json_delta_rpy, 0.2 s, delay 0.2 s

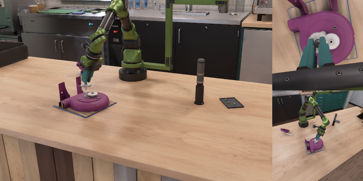R 472 -8 136, -4 -40 -92, -96 28 -8, 11. Camera 1647 826 614, -84 -41 -36, -43 90 -2

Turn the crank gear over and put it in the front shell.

{"arm": {"position": {"x": 1.7, "y": 4.6, "z": -6.1}, "rotation": {"roll": -0.3, "pitch": 1.2, "yaw": 1.7}, "grip": 0.09}}
